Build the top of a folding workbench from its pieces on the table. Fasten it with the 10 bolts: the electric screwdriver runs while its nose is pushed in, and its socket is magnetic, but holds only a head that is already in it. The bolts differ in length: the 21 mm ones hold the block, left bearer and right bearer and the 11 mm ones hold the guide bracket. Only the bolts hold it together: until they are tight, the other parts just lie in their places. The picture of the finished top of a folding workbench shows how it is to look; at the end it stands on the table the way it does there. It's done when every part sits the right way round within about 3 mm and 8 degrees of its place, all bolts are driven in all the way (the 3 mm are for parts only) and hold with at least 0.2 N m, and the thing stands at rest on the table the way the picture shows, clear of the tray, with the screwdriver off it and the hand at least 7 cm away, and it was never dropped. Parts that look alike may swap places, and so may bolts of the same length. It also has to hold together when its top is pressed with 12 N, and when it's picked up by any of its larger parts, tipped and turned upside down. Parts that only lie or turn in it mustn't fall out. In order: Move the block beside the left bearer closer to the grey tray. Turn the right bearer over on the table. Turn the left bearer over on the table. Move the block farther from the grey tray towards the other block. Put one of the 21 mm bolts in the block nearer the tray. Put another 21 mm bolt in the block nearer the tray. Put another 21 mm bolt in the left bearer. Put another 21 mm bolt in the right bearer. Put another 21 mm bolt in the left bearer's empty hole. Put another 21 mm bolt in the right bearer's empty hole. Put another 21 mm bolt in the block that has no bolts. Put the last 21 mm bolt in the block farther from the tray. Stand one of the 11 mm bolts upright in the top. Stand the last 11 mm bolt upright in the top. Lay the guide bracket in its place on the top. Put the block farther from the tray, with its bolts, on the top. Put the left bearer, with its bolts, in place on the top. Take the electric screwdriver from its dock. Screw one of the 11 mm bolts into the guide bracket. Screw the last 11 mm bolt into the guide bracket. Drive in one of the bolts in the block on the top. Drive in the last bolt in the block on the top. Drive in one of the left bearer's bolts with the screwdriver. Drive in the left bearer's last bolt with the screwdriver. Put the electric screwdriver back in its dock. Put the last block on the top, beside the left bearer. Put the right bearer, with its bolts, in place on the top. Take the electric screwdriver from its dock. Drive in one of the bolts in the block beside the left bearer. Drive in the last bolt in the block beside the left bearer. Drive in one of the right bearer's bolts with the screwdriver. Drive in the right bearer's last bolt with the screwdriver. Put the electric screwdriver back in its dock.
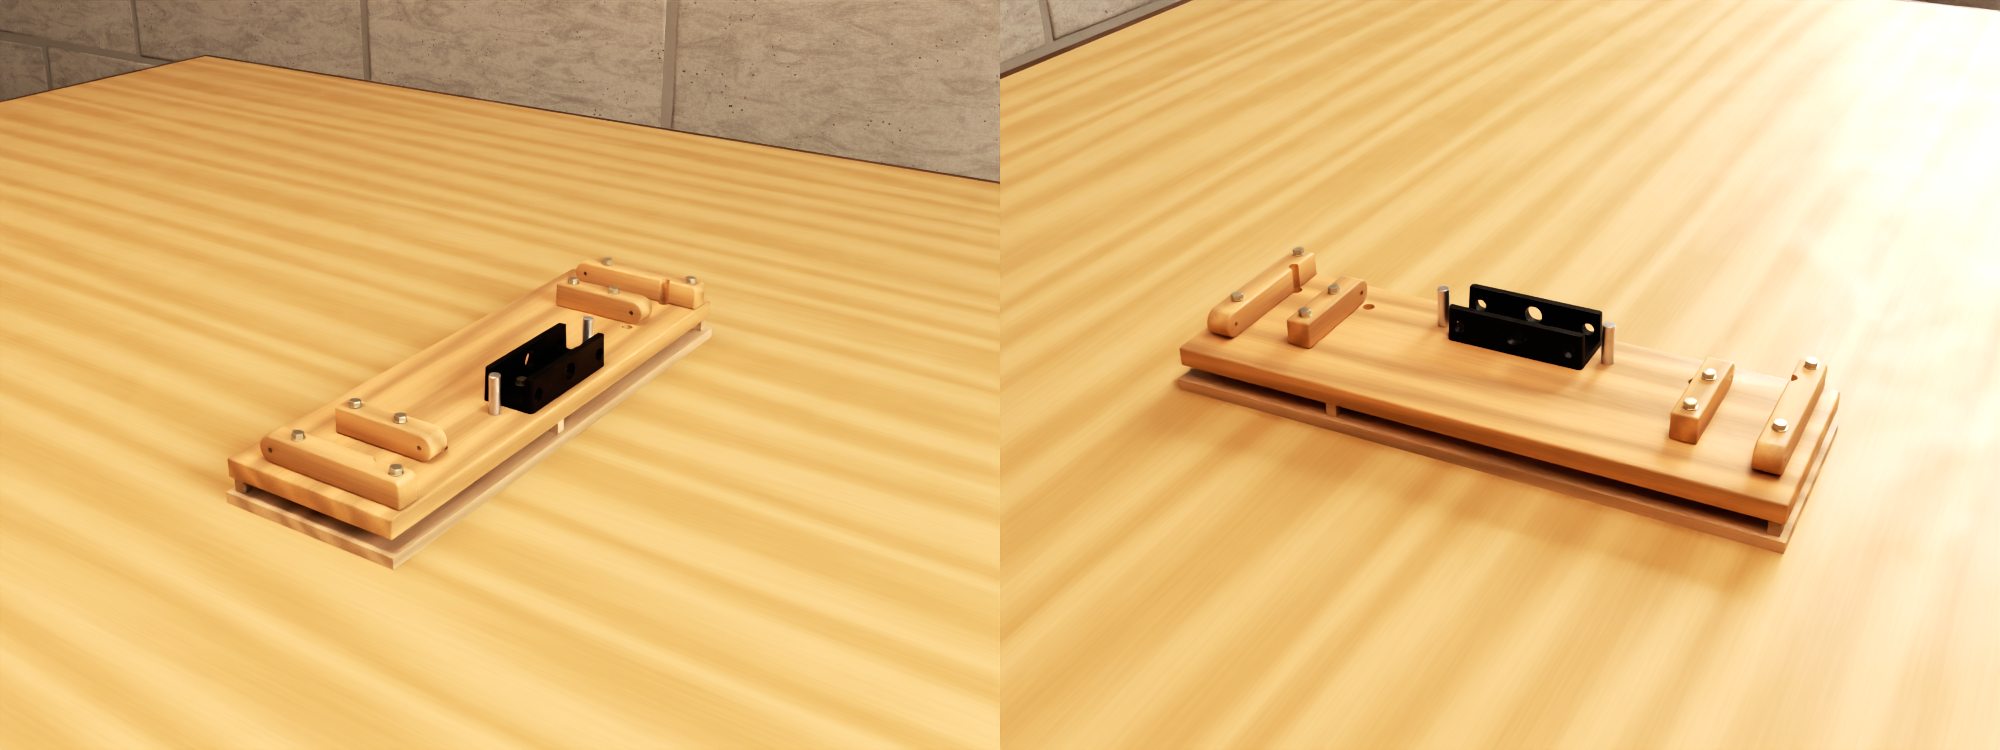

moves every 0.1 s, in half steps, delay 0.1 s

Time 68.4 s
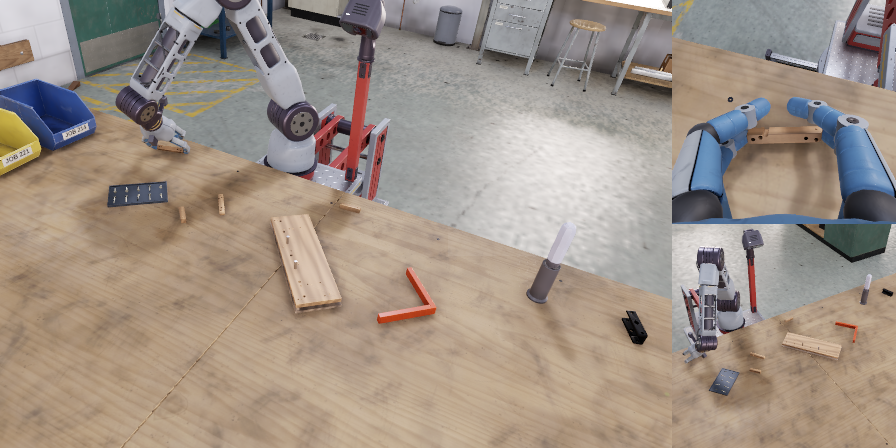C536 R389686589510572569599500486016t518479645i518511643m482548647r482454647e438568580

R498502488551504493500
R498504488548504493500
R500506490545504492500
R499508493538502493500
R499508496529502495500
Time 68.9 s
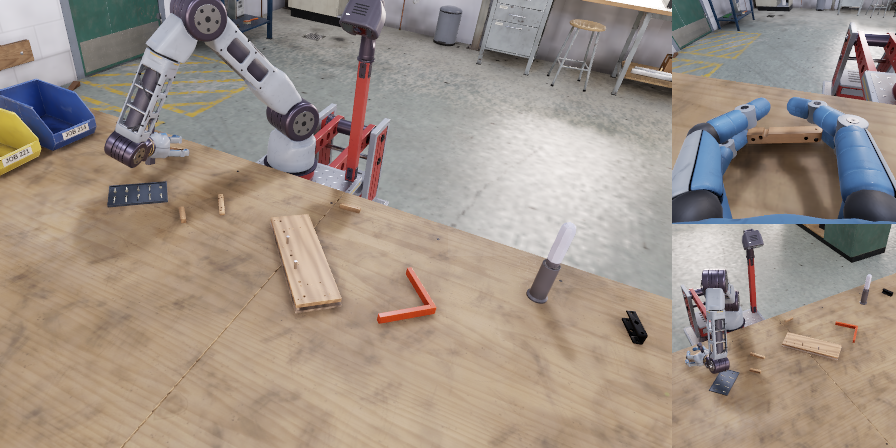C536 R389685586516536592598500482016t518479645i518511643m482548647r482454647e423583563

R500506497516502498500
R502506499506500498500
R501502502502500499500
hold
R500500500
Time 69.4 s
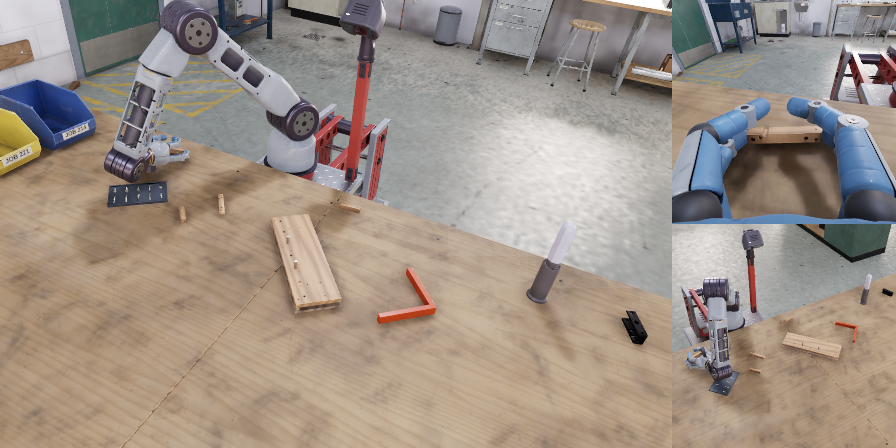C536 R389686586518526595598500482016t518479645i518511643m482548647r482454647e418590557

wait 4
R500502500
R499504498
R499506498
R500506500
hold
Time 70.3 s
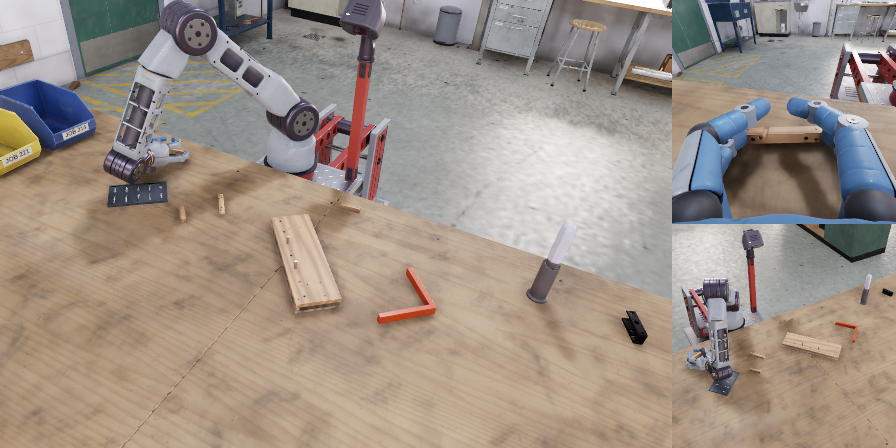C536 R389687586518526595598500482016t518479645i518511643m482548647r482454647e418591557

R498504501
R498504501
R500504500
R500500500
hold
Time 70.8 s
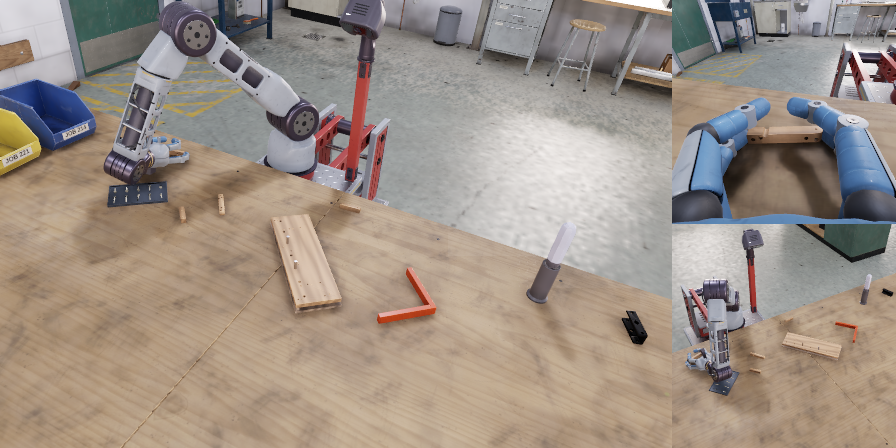C536 R389688586518526595598500482016t518479645i518511643m482548647r482454647e417591557

hold
hold
hold
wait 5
Rt500494502i500507502m500490500r500509500
Rt500479503i500526504m500499500r500499500
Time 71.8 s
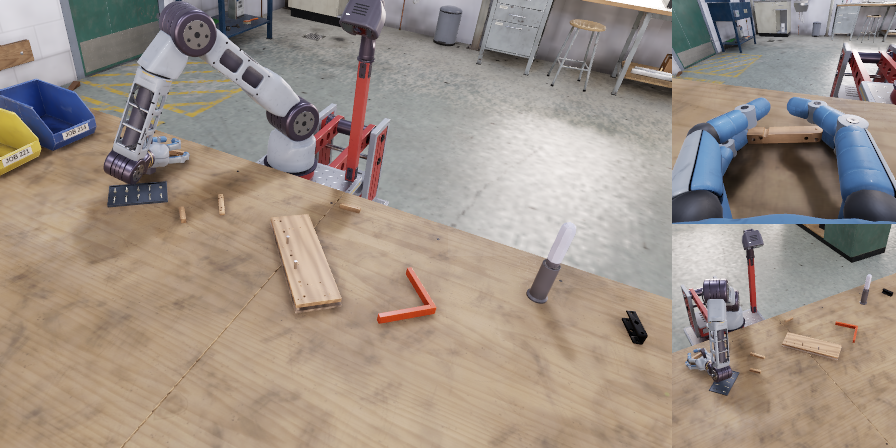C536 R389688586518526595598500482017t518479645i518512644m482548647r482454647e417591557

Rt500468502i500542503m500507500r500491500
Rt500471500i500538501m500509500r500490500
Rm500509500r500491500
Rm500504500r500496500
hold
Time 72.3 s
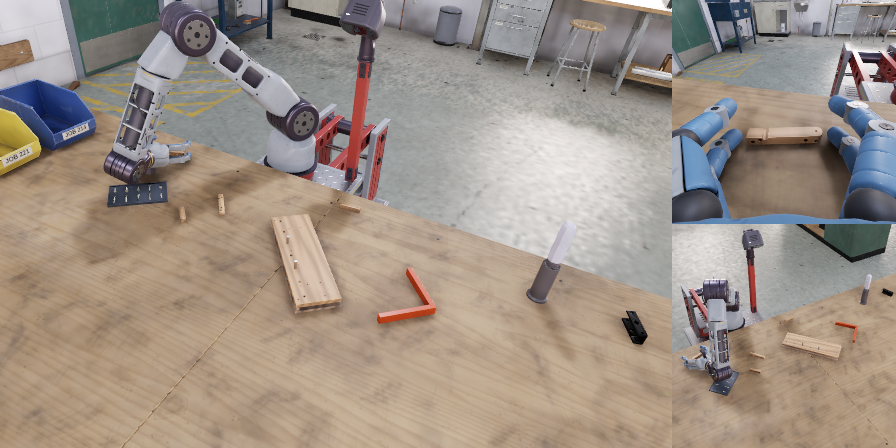C536 R389688586518526595598500482094t518445647i518554647m482557647r482444647e417591557

Ri500502500
hold
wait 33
R501498502
R501496502498500501500
R500494503493500501500
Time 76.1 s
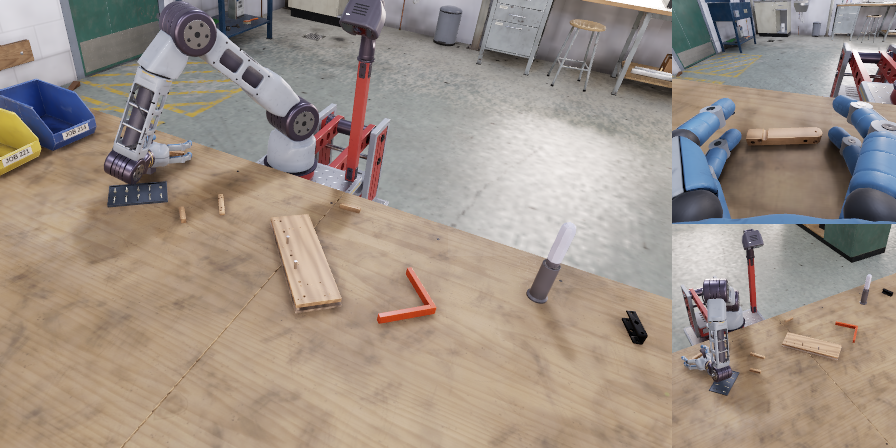C536 R389687586518526595598500482097t518444647i518557647m482557647r482443647e417591557

R500492503484500502500
R499492506472500504500
R501494507461500508500
R503494510452500510500
R502496512446500509500
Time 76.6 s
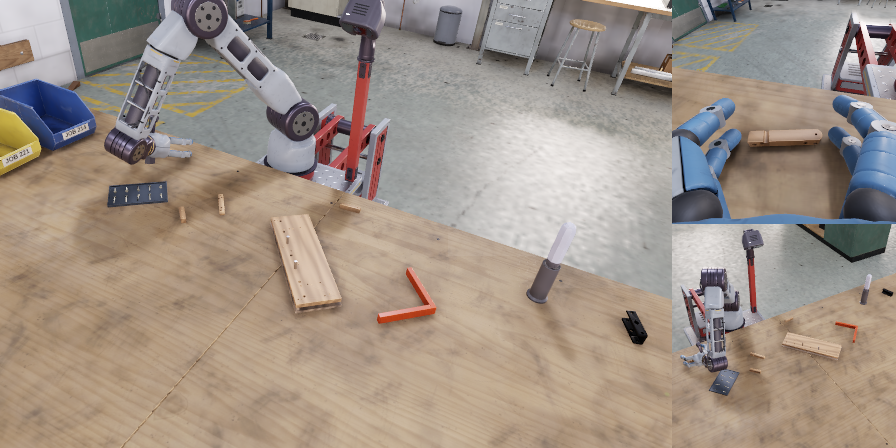C536 R389687587516548586598500482097t518444647i518557647m482557647r482443647e423582564

R502498512445500508500
R502498512445500508500
R503500513445500511500
R503502513445500511500
R504504512443500509500
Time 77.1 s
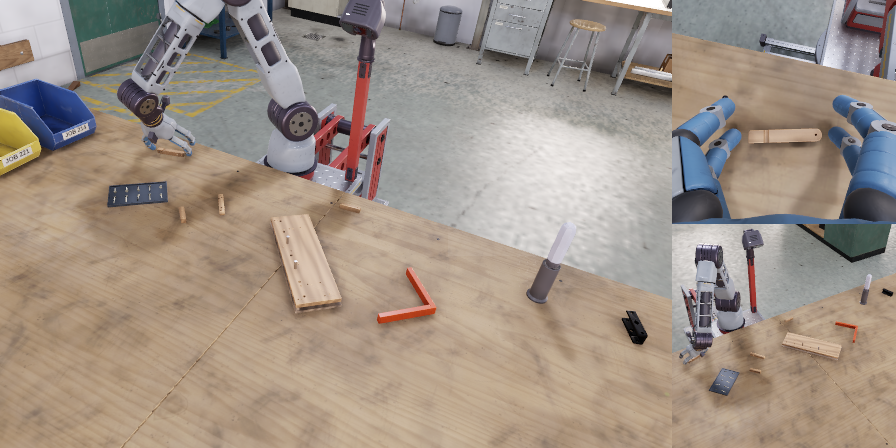C536 R389688590510584553598500482097t518444647i518557647m482557647r482443647e439567584

R504504512443500509500
R502504512448500508500
R500504510453500509500
R501504507462502507500
R501504504475500504500
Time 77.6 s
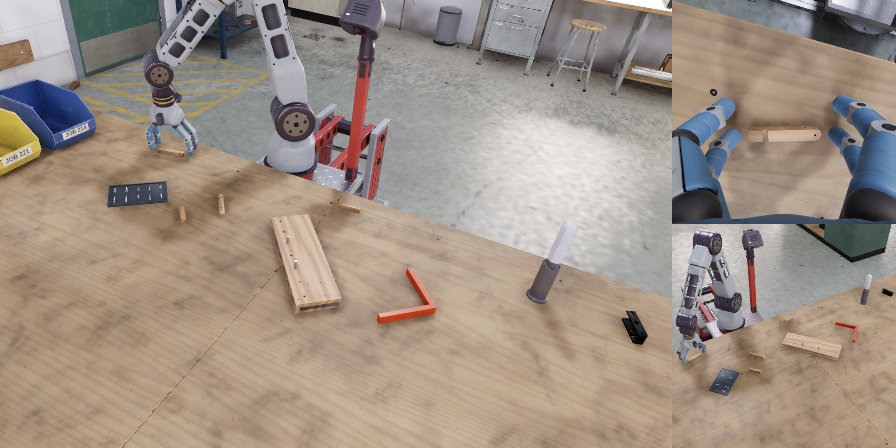C536 R390689591502600509598500482097t518444647i518557647m482557647r482443647e453560599

R501504502487500503500
hold
hold
R500500500
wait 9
R500500500500498500500
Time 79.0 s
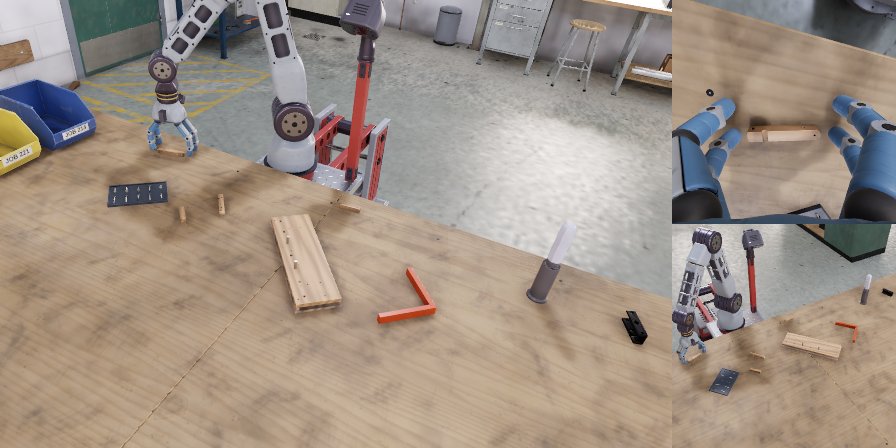C536 R390690591500600501598500481097t518444647i518557647m482557647r482443647e455560601

R499500498
R499502498500498500500
hold
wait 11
R500502500
R500506500e500508500
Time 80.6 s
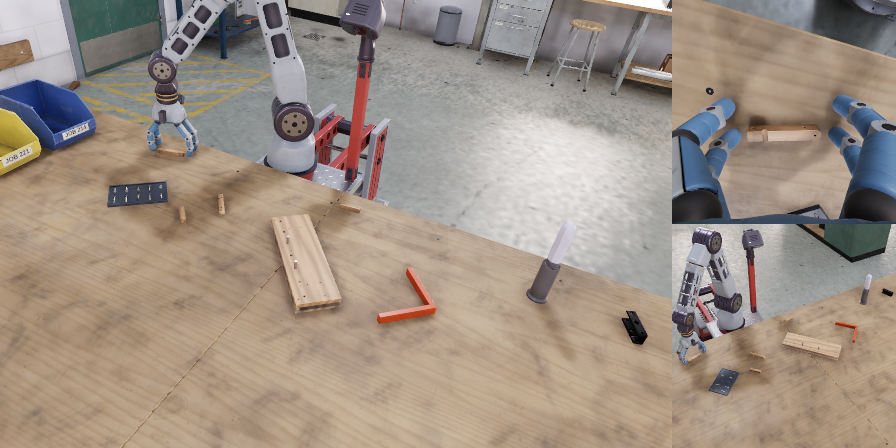C536 R390690591500600501598500483097t518444647i518557647m482557647r482443647e455560601

hold
hold
hold
hold
hold
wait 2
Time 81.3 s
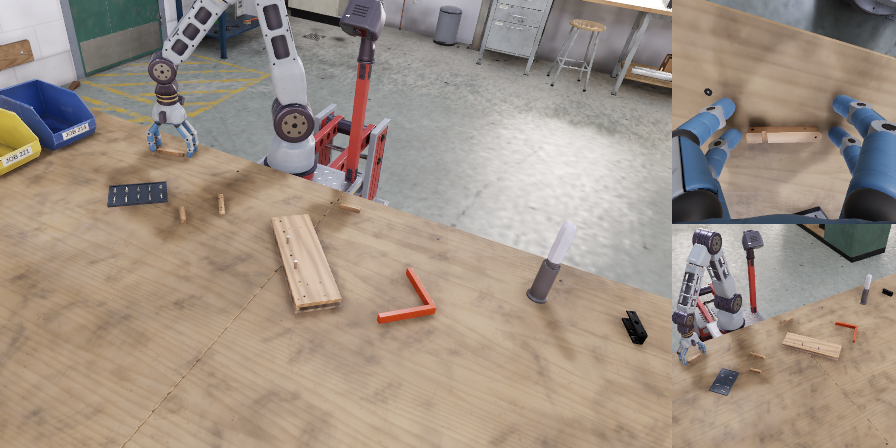C536 R390691591500600501598500483097t518444647i518557647m482557647r482443647e455561601

hold
R500502500
hold
R500502500
Rm500499500
Rr500501500
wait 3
Rt500501500i500499500m500498500
Rt500504500i500496500m500495500r500505500
Rt500508500i500492500m500492500r500508500
Rt500510500i500490500m500489500r500511500
Rt500509500i500489500m500488500r500513500
Rt500506500i500488500m500487500r500513500
Rt500504500i500488500m500499500r500501500
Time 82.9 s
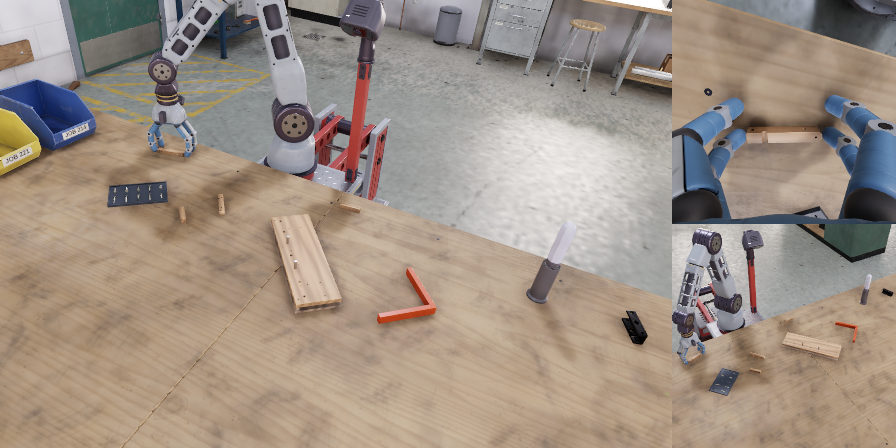C536 R390691591500600501598500483078t518454647i518547647m482549646r482451646e455561601

Rt500504500i500488500
Rt500506500i500488500
Rt500507500i500488500
R498502501t500509500i500488500
Rt500510500i500488500
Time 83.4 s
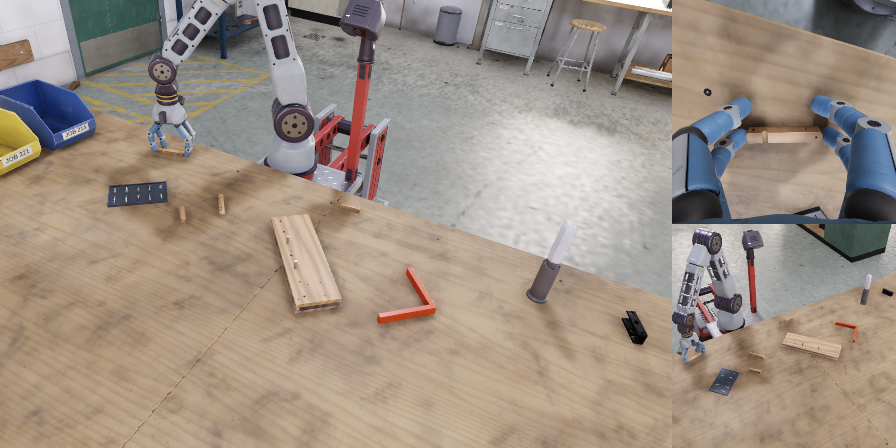C536 R390691591500600501598500483056t518462647i518533647m482549646r482451646e455561601

Rt500511500i500495500
R500502500t500511500i500495500
Rt500500499i500497499m500496500r500504500
Rt500500499i500492498m500490500r500510500
Rt500501498i500490497m500486500r500514500
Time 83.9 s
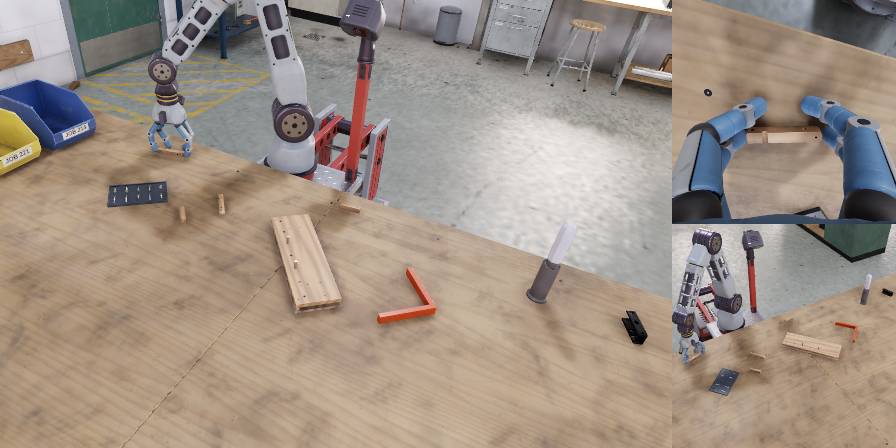C536 R390691591500600501598500483033t518475646i518523646m482548646r482451646e455561601

Rt500504499
Rt500505499i500493498m500485499r500515499
Rm500486500r500515500
Ri500498500
hold
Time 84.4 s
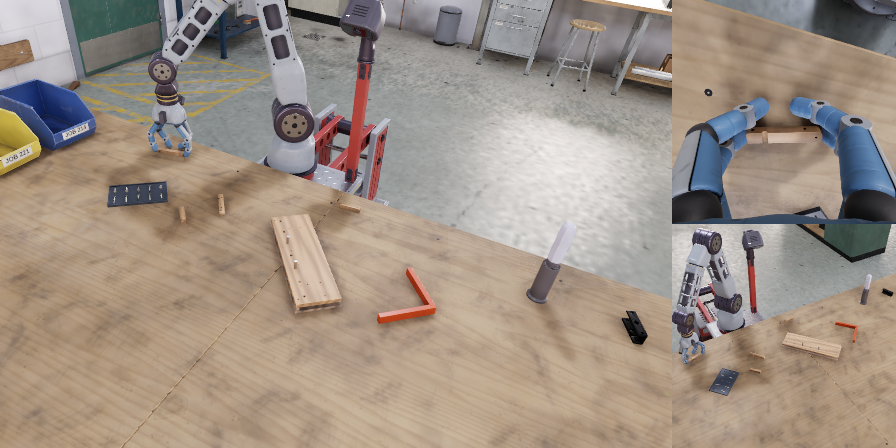C536 R390691591500600501598500483019t518479645i518513643m482547646r482453646e455561601

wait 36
R500500500
R500498500
R500494500504500499500
R499488498510500500500
R499486496520500497500
R501488494529500495500
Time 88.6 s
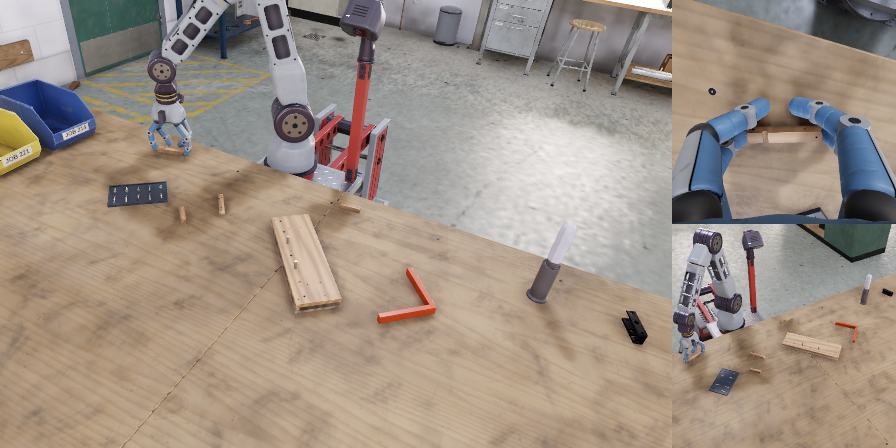C536 R390689591501600506598500483018t518479645i518513644m482548647r482453647e455560601

R501492492539500492500
R500492490547500491500
R497494490549500491500
R495496491551500493500
R497500490551500493500
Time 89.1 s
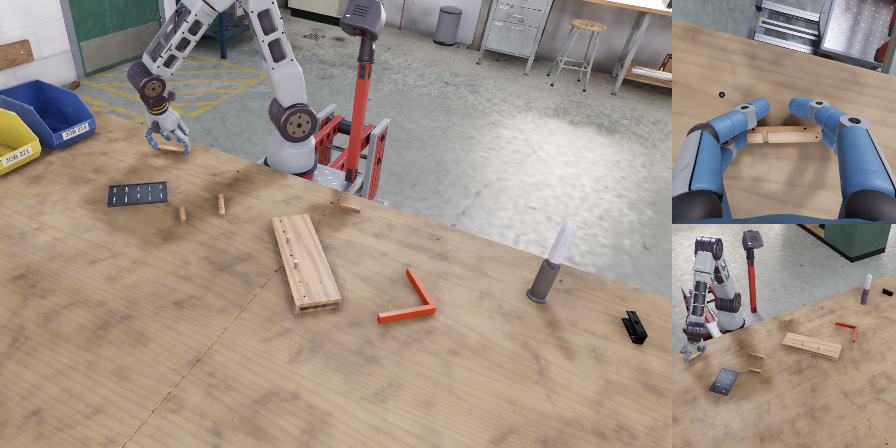C536 R390687590508590543598500483018t518479645i518513644m482548647r482453647e448563592

R498500488549500491500
R500500490549500491500
R500502490549500491500r500514499
R498502488549502491500
R498502488549502491500
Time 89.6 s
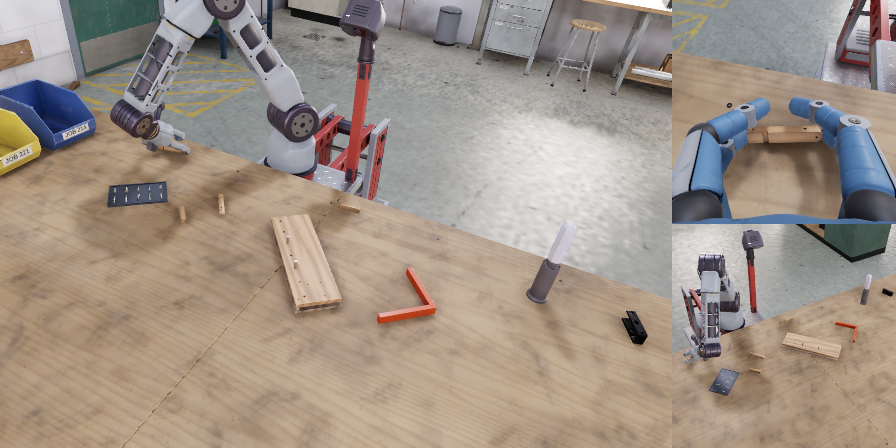C536 R389686588514562578598500482018t518479645i518513644m482548647r482453647e433573575

R500502490548500493500
R499504493543500494500
R501506494533500494500
R499508496522500495500
R500506497513500497500
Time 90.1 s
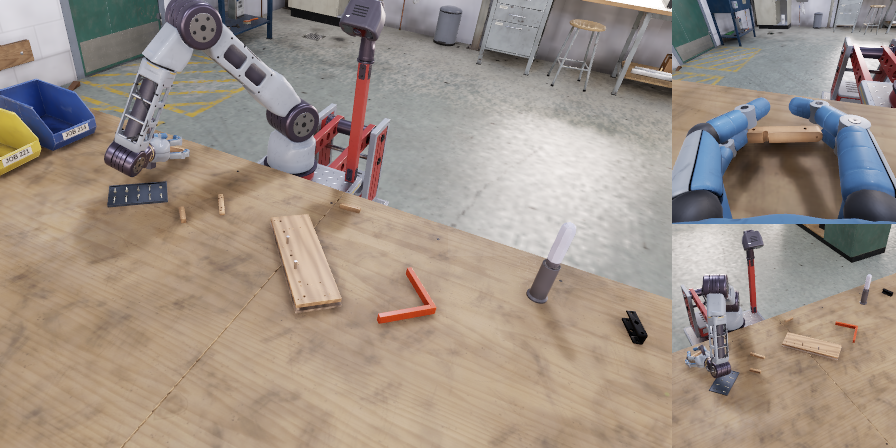C536 R389686586517527595598500482018t518479645i518513644m482548647r482453647e419589559

R499506498
hold
hold
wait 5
R500502500
R500504500
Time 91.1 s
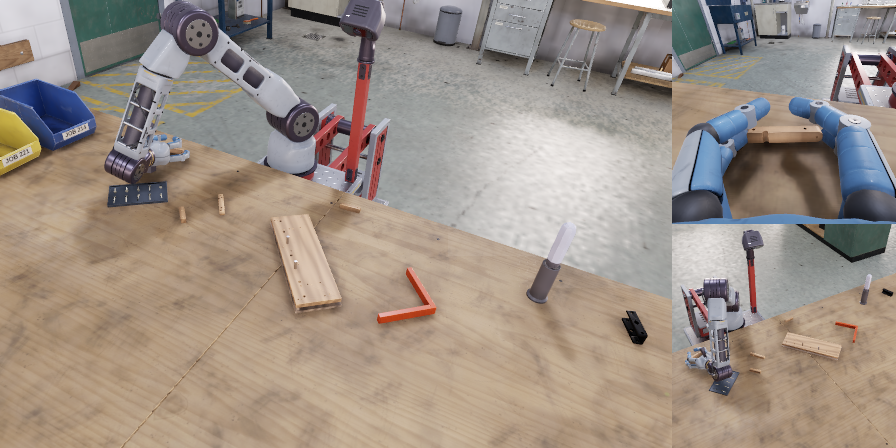C536 R389686586517525595598500482018t518479645i518513644m482548647r482453647e418591558

R500506500
R498506501
hold
R500504500
hold
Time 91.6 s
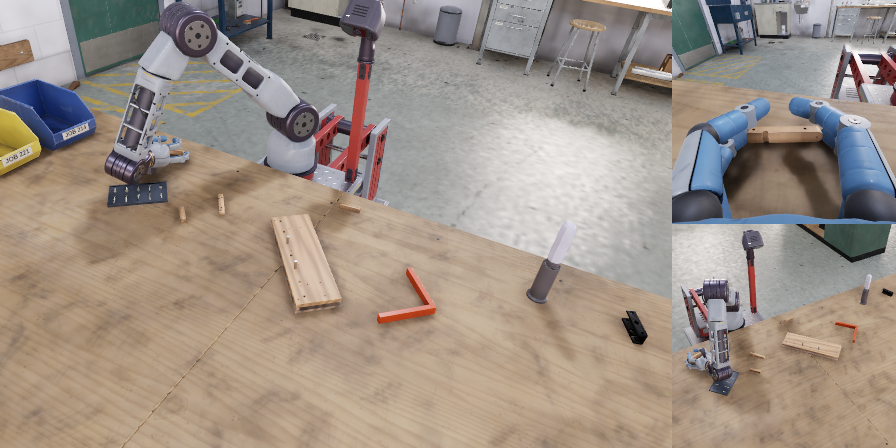C536 R389688586517525595598500482018t518479645i518513644m482548647r482453647e417592557

hold
hold
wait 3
Rt500495502i500506502m500489500r500511500
Rt500481503i500523504m500498500r500501500
Rt500468502i500539503m500507500r500492500
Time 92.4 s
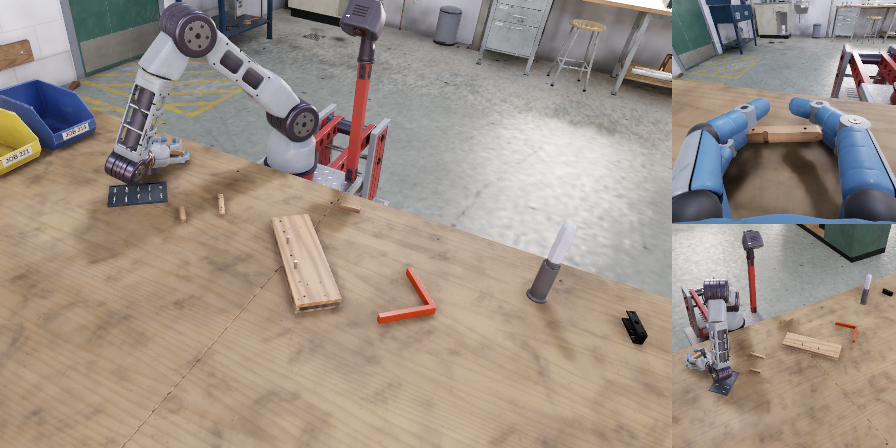C536 R389688586517525595598500482019t518479645i518514644m482547647r482453647e417592557

Rt500470500i500537501m500509500r500491500
Ri500525499m500510500r500490500
Rr500495500
Rm500505500r500499500
hold
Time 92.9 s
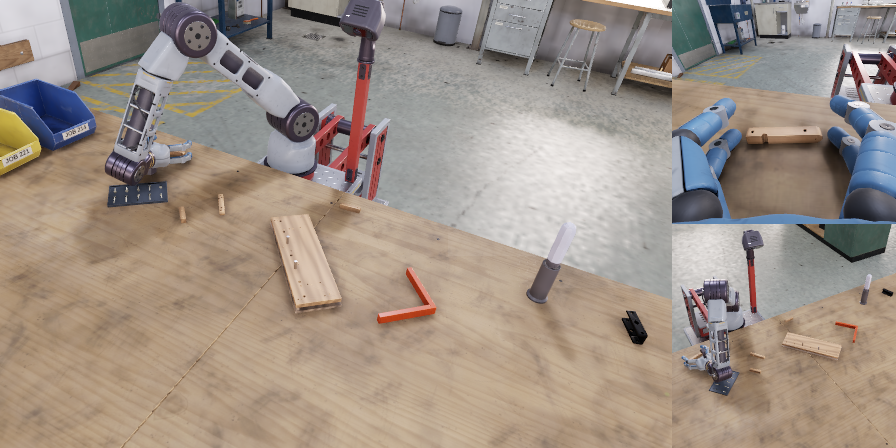C536 R389688586517525595598500482095t518444647i518555647m482557647r482443647e417592557

hold
Rm500500499
hold
Rm500499499
Rm500498500
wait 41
R500498500
R500492500
R502486499498502501500
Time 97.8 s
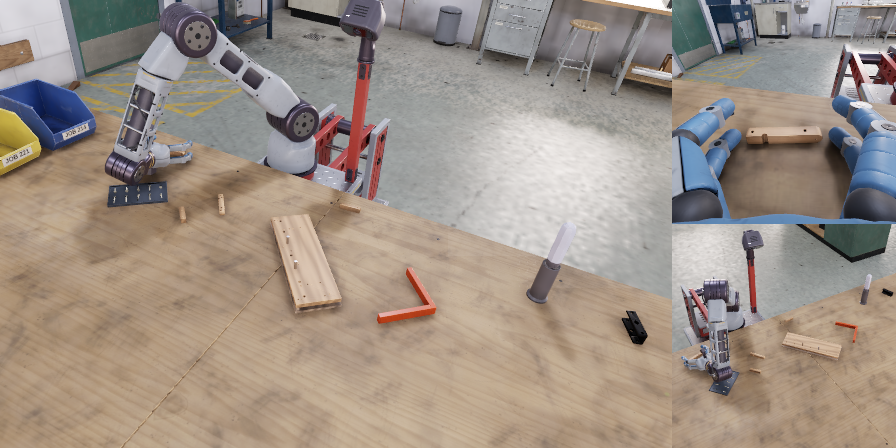C536 R389688586517525595598500482097t518443646i518556647m482557646r482443647e417592557

R510478490493506501500
R518470478485512504500
R533468461475522507500
R545468447466532509500
R554472439462536513500
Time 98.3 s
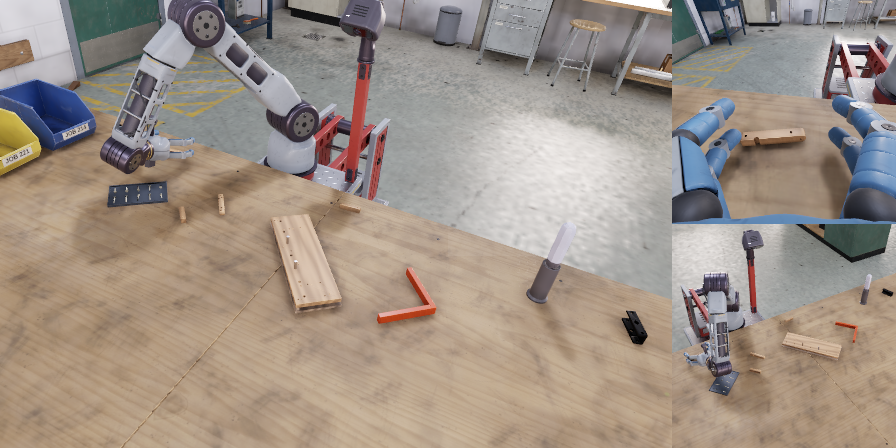C536 R393682582525535590596501473097t518443646i518556647m482557646r482443647e423585561

R560474437460538517500
R566480438461540521500
R567484437460542524500
R567488434461542525500
R568492431463542527500
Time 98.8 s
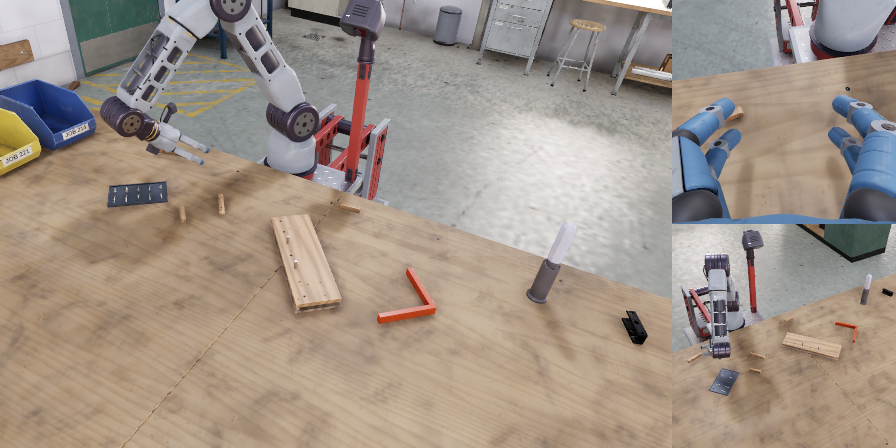C536 R409677564541568561582502442097t518443646i518556647m482557646r482443647e438572571

R567502429465542530500
R565510428468542533500
R567514427470542536500
R570514424473542540500
R573516422475540540500
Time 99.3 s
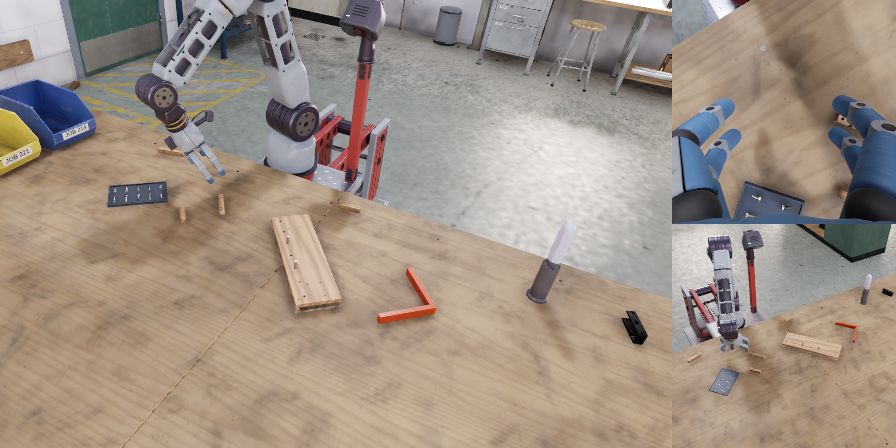C536 R426679544532592523555501417097t518443646i518556647m482557646r482443647e458562583

R573520422478538540500
R562522433483534534500
R547520447488526527500
R527518466492516516500
R513514484496508508500
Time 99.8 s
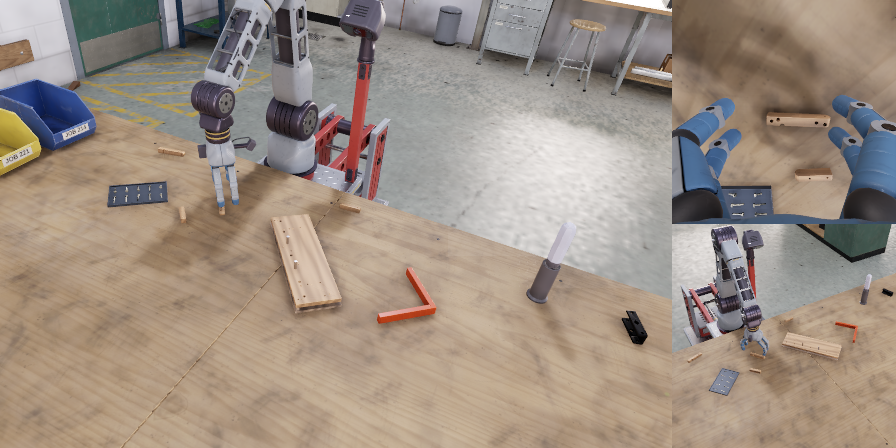C536 R442684524502600502526501403097t518443646i518556647m482557646r482443647e471559588

R502508496
hold
hold
hold
hold
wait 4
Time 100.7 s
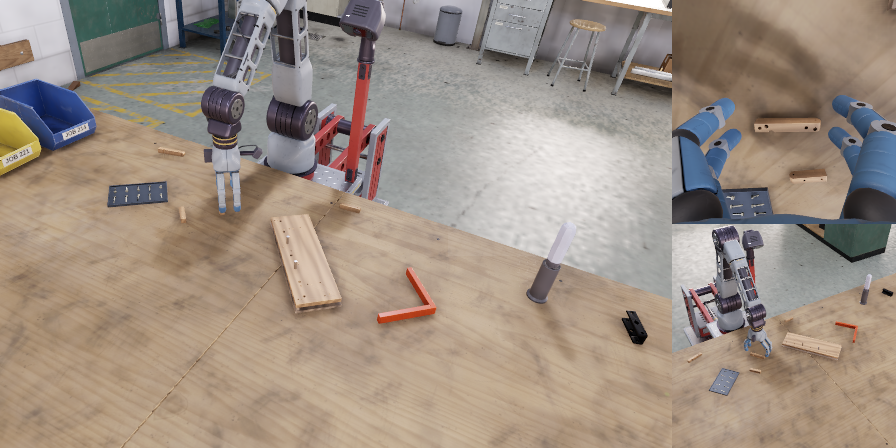C536 R443686523500600501523501403097t518443646i518556647m482557646r482443647e471559587

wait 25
R502502499
R502506499
R500510497
R500514497500502500500
R500518497
R500516497
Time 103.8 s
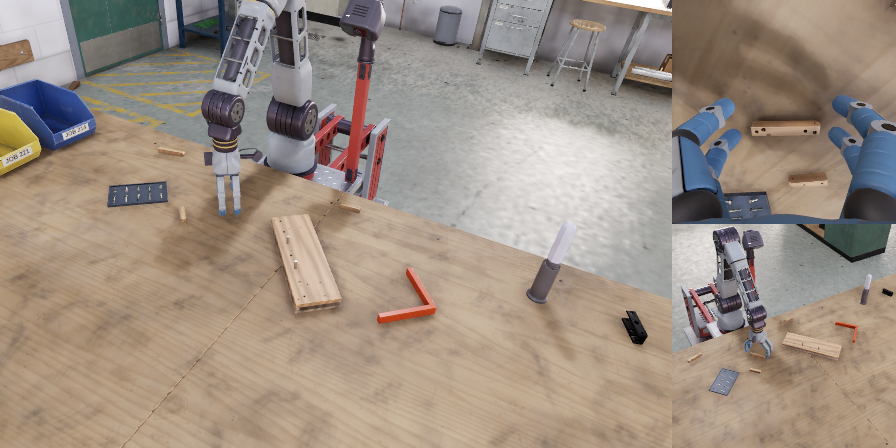C536 R443688523500600501523501403097t518443646i518556647m482557646r482443647e471560585

R500512497
hold
hold
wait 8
R500502500
R500506500e501508502
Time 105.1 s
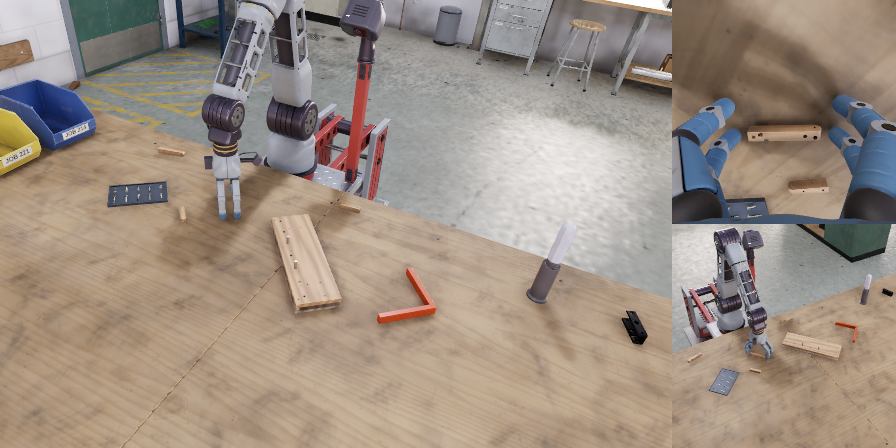C536 R443690522500600501523501403097t518443646i518556647m482557646r482443647e470560583

R500508500
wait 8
R500502500
hold
hold
hold
hold
hold
hold
hold
Rt500502500i500498500m500497500r500501500
Rt500505500i500495500m500494500r500505500
Rt500508500i500491500m500491500r500508500
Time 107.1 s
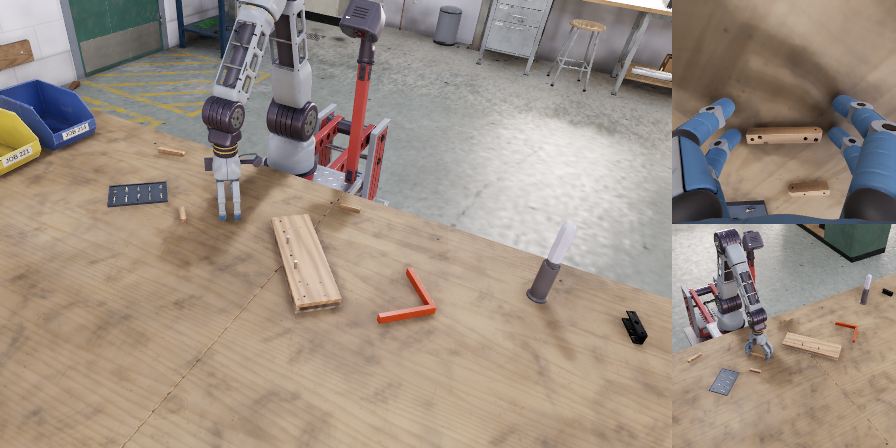C536 R443691522500600500523500403097t518444646i518556647m482557646r482443647e470561583

Rt500510500i500488500m500489500r500511500
Rt500508500i500487500m500488500r500512500
Rt500506500i500487500m500487500r500512500
Rt500504500i500487500m500499500r500500501
Rt500505500i500488500r500499500
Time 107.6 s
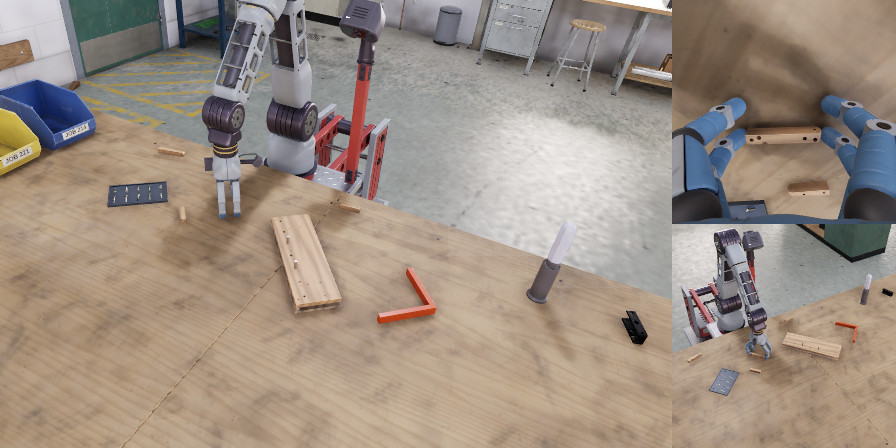C536 R443691522500600500523500403072t518455646i518544646m482547646r482452646e470561583

Rt500506500i500488500
Rt500508500i500488500
Rt500509500i500488500
Rt500510500i500489500
Rt500511500i500495500
